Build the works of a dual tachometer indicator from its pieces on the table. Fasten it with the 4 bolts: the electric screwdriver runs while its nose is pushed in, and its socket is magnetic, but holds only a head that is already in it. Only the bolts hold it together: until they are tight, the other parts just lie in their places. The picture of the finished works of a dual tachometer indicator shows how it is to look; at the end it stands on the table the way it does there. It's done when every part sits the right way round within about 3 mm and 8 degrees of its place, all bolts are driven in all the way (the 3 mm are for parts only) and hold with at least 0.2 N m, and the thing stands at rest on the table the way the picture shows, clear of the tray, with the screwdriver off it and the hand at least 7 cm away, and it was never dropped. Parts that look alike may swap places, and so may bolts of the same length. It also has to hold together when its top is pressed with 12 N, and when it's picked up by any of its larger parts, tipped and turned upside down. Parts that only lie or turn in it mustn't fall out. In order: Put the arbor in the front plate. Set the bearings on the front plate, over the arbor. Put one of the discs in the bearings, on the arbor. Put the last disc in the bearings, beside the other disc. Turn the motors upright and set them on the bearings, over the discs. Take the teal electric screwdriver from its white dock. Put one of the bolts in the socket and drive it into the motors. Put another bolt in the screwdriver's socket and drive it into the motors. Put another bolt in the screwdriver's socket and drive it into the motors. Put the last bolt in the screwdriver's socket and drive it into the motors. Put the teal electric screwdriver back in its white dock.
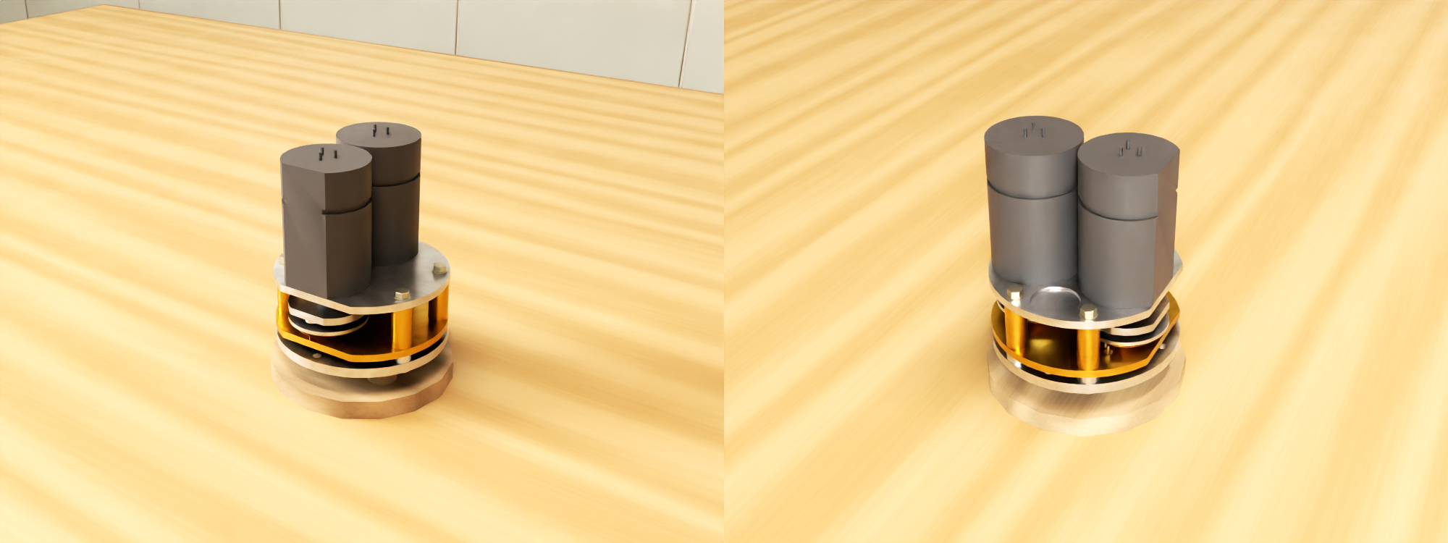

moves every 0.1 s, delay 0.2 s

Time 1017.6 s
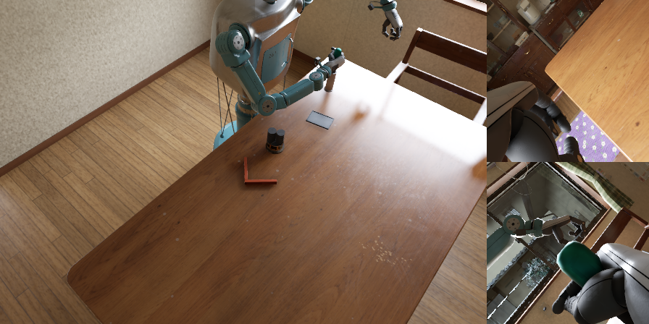C552 R613770634502490599600495497000t510552618i520534617m506541575e525786552 L681767650500600501436500577002t517465606i518441608m506457574e617715721

hold
R499507499
hold
R500505499
R500502499e497503504
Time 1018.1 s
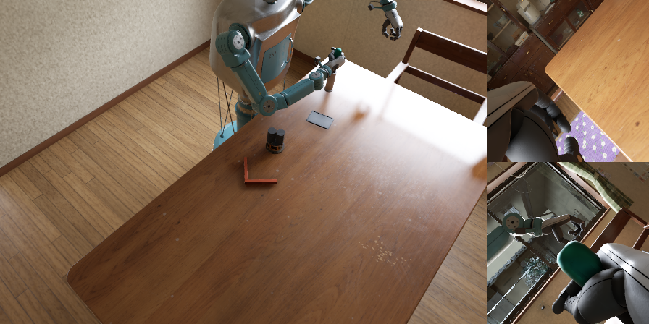C552 R613771634502491600600494497000t510552618i520534617m507541575e525785552 L681767650500600501436500577002t517465606i518441608m506457574e617715721

R500501499
R500500500
R500501501
R499501501
R498501501
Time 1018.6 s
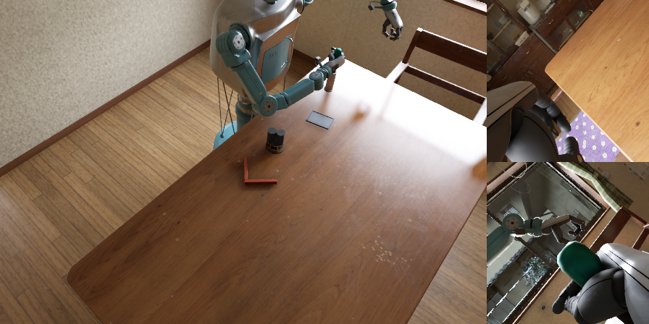C552 R613770634502490599600495497000t510552618i520534617m506541575e525785552 L681767650500600501436500577002t517465606i518441608m506457574e617715721

R497501501
R497501500
R497501498t511520489
R499501497
R501501497
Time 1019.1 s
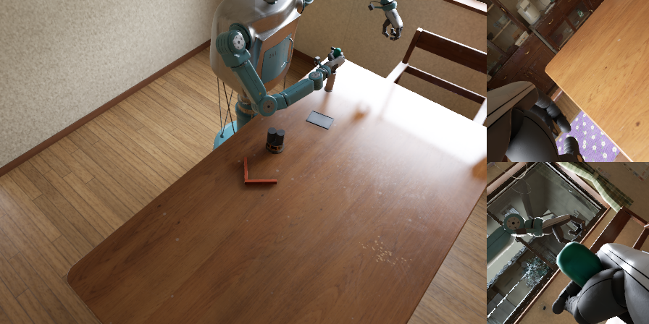C552 R612770634502490599600495498000t510553618i520534617m506541575e525786552 L681767650500600501436500577002t517465606i518441608m506457574e617715721

R502501498e500500501
R503501499e501500501
R503501500e502500502
R503502501e502500502
R501502502
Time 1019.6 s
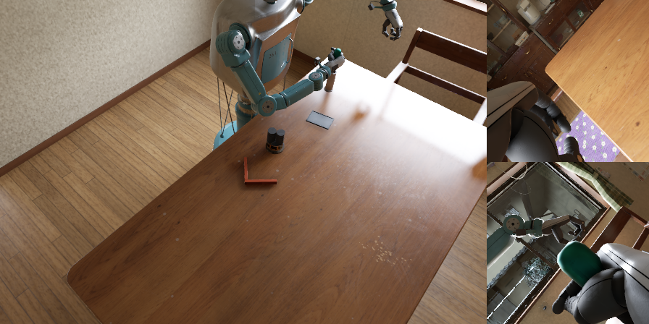C552 R612770633502489599600495498000t510553618i520534617m506541575e525786552 L681767650500600501436500577002t517465606i518441608m506457574e617715721

R500501502
R498501502
R497501501
R497501499
R498501498
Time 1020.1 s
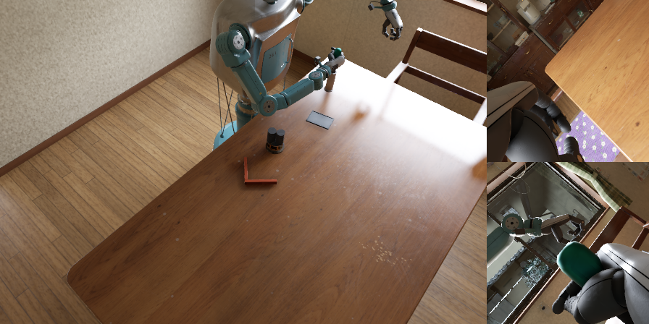C552 R612770634502490599600495497000t510552618i520534617m506541575e525785551 L681767650500600501436500577002t517465606i518441608m506457574e617715721

R500500498
R501500499
R502502500
R501504501
R500505501
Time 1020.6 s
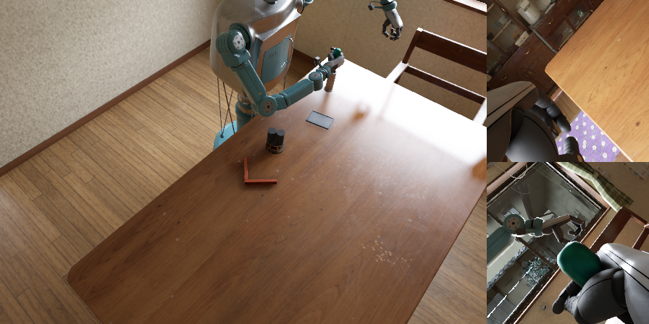C552 R612770634502489599600495498000t510553618i520534617m506541575e525786552 L681767650500600501436500577002t517465606i518441608m506457574e617715721

R500507500
hold
hold
hold
hold
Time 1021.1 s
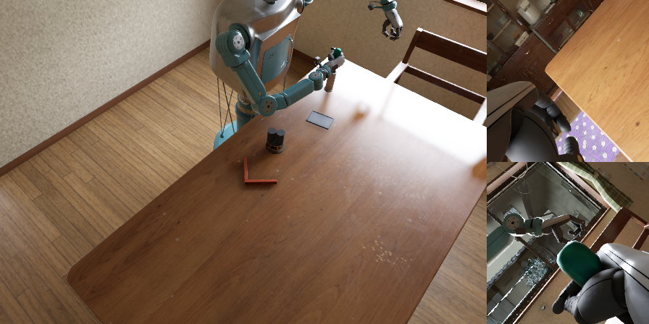C552 R612771634502491600600495497000t510553618i520534617m506541575e525785552 L681767650500600501436500577002t517465606i518441608m506457574e617715721

hold
hold
R500505499
R501502499
R501500499
R501500500e498503506
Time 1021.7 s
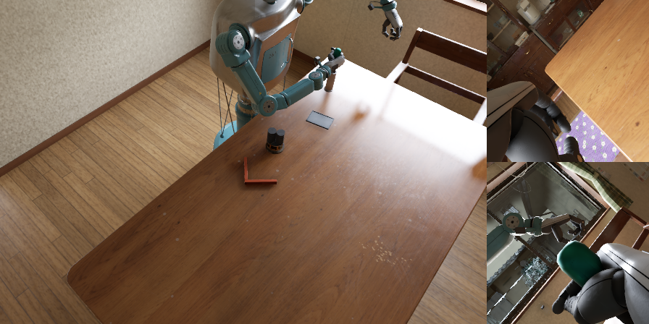C552 R612771634502491600600495497000t510553618i520534617m507541575e526785551 L681767650500600501436500577002t517465606i518441608m506457574e617715721

hold
R500501501
R499501501
R498501501
R497501500
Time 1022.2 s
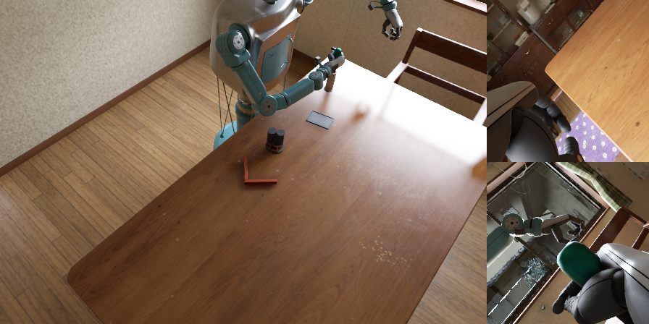C552 R613770634502490599600495497000t510553618i520534617m506541575e525785552 L681767650500600501436500577002t517465606i518441608m506457574e617715721

R497501499
R499501497
R500501497
R502501498
R503501499
